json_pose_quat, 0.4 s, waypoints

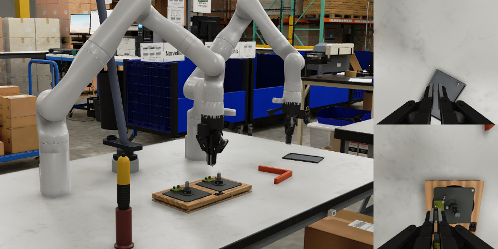R 360 79 862, -1 0 -100, 100 -1 -1, 5. L 316 599 847, 3 -11 -99, -67 74 -10, 8. Camera 1469 -1156 1275, -69 70 -18, 71 71 1
{"right": {"position": [0.360, 0.079, 0.862], "rotation": [0.001, -0.710, -0.705, 0.003], "gripper": 0.005}, "left": {"position": [0.316, 0.599, 0.847], "rotation": [0.007, 0.358, -0.932, 0.057], "gripper": 0.008}}

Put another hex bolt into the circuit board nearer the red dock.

{"right": {"gripper": 0.000}, "left": {"position": [0.301, 0.655, 0.813], "rotation": [0.001, 0.257, -0.966, 0.003], "gripper": 0.009}}
